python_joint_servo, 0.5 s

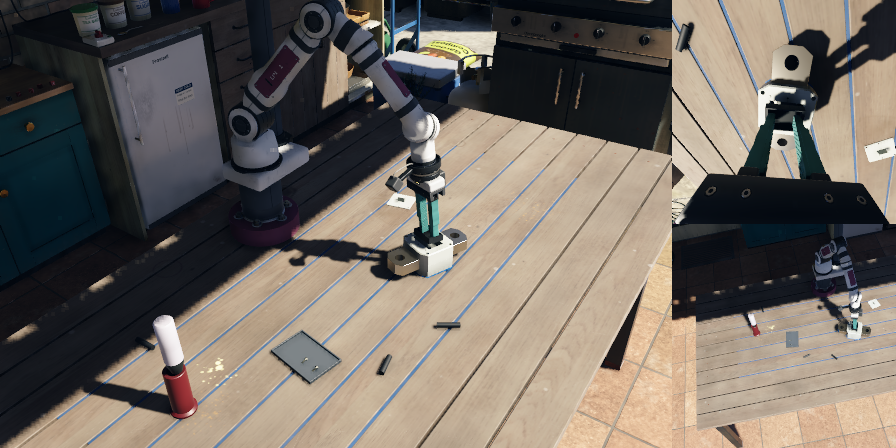R joints -12 33 107 -7 40 -69, 403 95 87, 9 6 -99, -92 38 -6, 26. Camera 943 -900 860, -52 65 -56, 80 60 -4
arm.servo_j([-0.211, 0.576, 1.872, -0.115, 0.696, -1.201])
arm.gripper.move(0.026)

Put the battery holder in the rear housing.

arm.servo_j([-0.252, 0.571, 1.864, -0.246, 0.723, -1.074])
arm.gripper.move(0.034)
